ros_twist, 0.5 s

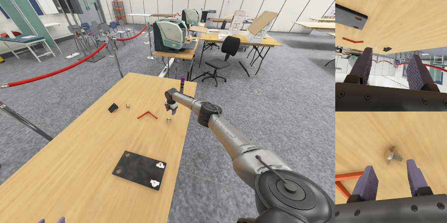R 601 -571 875, 0 -1 -100, -100 8 0, 51. L 526 224 952, 50 -50 -71, 71 70 0, 60. Base. Head -50 46. Camera 212 -62 1533, 45 -53 -72, -77 -64 0

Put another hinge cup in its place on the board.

right_twist: {linear: {x: 0.013, y: 0.012, z: -0.052}, angular: {x: -0.27, y: -0.14, z: 0.76}}
right_gripper: {position: 0.044}
left_twist: {linear: {x: 0.000, y: 0.000, z: 0.000}, angular: {x: 0.00, y: 0.00, z: 0.00}}
left_gripper: {position: 0.060}
cmd_vel: {linear: {x: 0.000, y: 0.000}, angular: {z: 0.000}}
head: {pan: 0.00, tilt: 0.00}
